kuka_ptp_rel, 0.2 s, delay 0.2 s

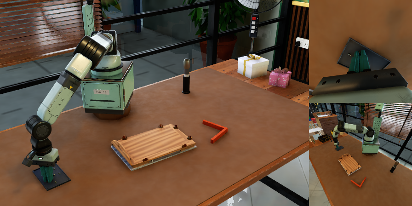R joints 79 74 -36 79 -127 -45 -42, -97 -586 18, 0 0 -100, -100 3 0, 6. Camera 485 -1601 875, -14 88 -45, 99 15 -2

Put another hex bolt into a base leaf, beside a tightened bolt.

PTP_REL {A1 -1.49, A2 -2.42, A3 -0.55, A4 2.83, A5 -0.19, A6 -0.07, A7 -0.17}
GRIP(3.7)
